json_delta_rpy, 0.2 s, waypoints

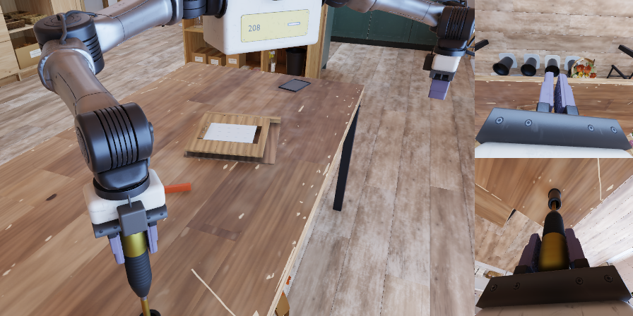R 596 -506 265, -1 0 -100, -4 100 0, 36. L 390 317 290, 1 0 -100, 56 -83 0, 7. Base. Camera 1029 -537 650, -78 35 -51, 41 91 0

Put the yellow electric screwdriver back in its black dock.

{"right": {"position": {"x": 0.5, "y": 1.1, "z": -27.0}, "grip": 0.00}, "left": {"position": {"x": 0.2, "y": -0.3, "z": 0.0}, "grip": 0.09}, "base": {"forward": -0.1, "left": 0.1, "turn_left": 0.0}}
